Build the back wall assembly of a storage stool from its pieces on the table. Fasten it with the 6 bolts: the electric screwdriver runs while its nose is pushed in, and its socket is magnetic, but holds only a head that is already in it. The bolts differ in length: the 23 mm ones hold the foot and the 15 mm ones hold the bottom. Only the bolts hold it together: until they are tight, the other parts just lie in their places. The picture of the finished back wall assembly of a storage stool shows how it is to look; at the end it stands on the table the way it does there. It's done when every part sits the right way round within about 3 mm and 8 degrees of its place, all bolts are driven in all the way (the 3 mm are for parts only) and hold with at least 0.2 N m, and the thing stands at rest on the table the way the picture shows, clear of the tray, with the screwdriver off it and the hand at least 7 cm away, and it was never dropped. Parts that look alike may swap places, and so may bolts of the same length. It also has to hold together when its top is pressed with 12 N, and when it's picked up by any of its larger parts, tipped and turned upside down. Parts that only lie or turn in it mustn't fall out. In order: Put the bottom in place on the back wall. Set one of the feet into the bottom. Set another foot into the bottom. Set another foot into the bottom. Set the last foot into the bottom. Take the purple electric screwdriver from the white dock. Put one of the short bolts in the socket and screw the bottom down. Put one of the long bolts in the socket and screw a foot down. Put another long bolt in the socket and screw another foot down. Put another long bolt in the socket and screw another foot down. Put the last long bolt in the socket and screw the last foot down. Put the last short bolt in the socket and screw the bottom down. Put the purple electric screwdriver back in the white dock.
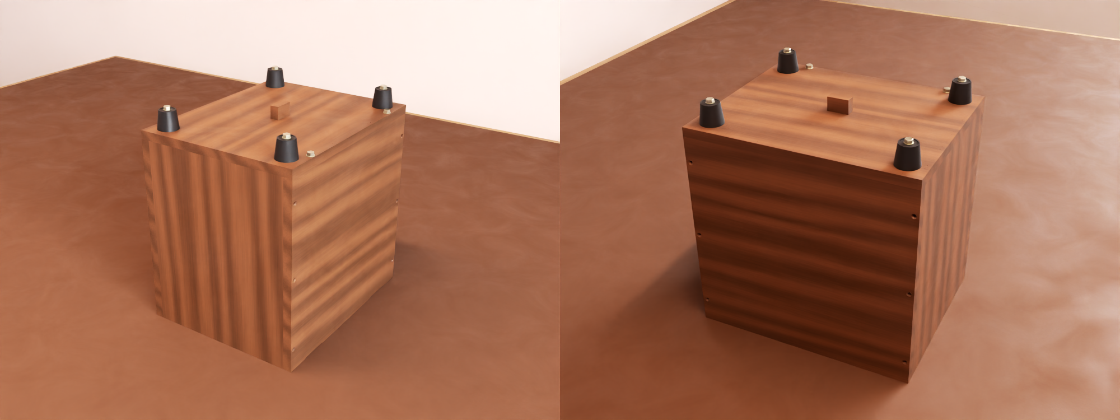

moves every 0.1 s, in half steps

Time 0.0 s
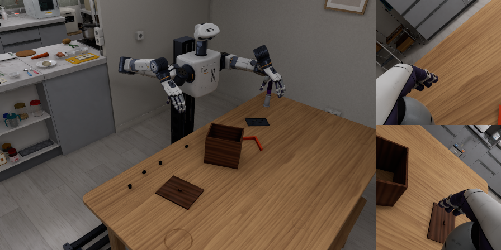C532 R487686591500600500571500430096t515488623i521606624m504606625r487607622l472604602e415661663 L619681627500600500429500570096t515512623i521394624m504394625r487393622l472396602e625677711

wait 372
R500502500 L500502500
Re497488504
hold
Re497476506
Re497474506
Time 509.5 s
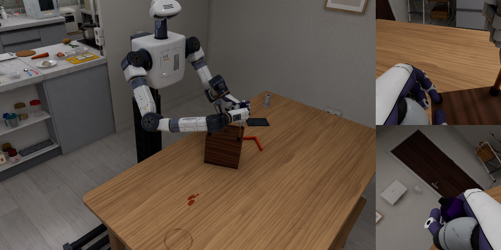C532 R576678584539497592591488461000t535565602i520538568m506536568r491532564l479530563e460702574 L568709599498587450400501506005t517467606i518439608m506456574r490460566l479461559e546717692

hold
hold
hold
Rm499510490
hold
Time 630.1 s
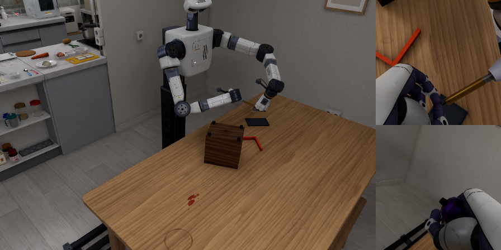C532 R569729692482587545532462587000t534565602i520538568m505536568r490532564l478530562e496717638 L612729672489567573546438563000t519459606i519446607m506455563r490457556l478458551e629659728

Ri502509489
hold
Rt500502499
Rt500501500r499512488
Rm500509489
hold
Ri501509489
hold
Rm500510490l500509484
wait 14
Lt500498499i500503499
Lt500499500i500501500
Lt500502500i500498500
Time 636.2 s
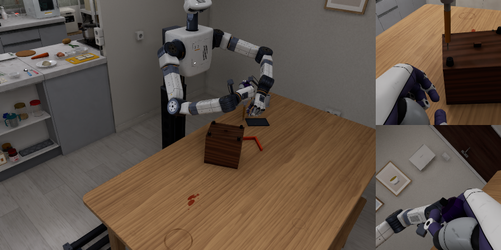C532 R580666618506503600599487494000t535564603i520538568m506536568r491532564l479530562e490701614 L591717624450587498496500600005t518467607i518438608m506456574r490460566l479461559e629663730

R504504469514512502500m499510490r498512488
R503516485507506501500
R502520495l499509485
R500518500
R500514500
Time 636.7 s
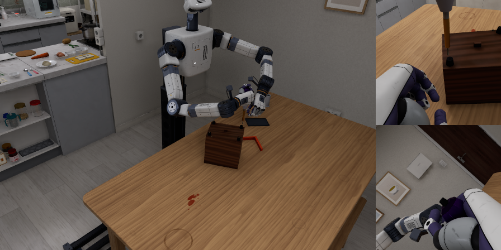C532 R581669613511496599599489488000t535564603i520538568m505536568r491532564l478530562e490703615 L591717624450587498496500600005t518467607i518438608m506456574r490460566l479461559e629663730

R498506501
hold
hold
R500498500
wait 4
Rm500509489l500509484
Rr499512487
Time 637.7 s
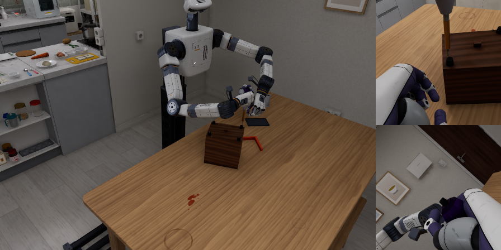C532 R580670613511496599599489488000t535564603i520538568m505536568r491532564l478530562e490703615 L591717624450587498496500600005t518467607i518438608m506456574r490460566l479461559e629663730

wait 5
Ri500509489r499512488
Rm500510490
hold
hold
Rt499502499
Ri501509489
hold
R496502502t499503498
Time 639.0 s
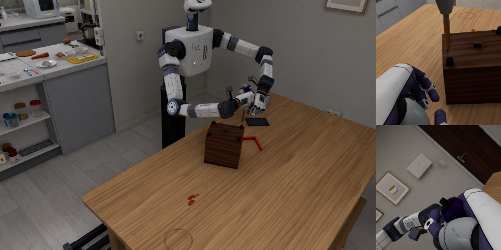C532 R581670613511496599599489488000t535564603i520538568m506536568r491532564l479530562e490703615 L591717624450587498496500600005t518467607i518438608m506456574r490460566l479461559e629663730

R496506505
hold
R498502501t498503498
R500502500i502509489
Rt499502499r498512488
